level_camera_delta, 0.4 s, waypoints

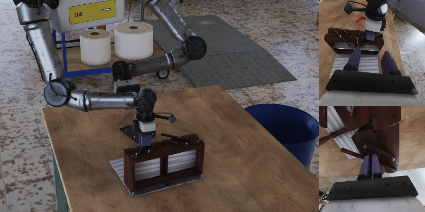R -30 990 1597, 0 100 0, 31 0 -95, 6. L -87 901 1748, 32 36 -88, -94 1 -34, 54. Base. Camera 1174, 1 46 89, 100 -2 0

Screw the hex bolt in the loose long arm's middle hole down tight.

R501498499500500500494 L500500500 B500500500
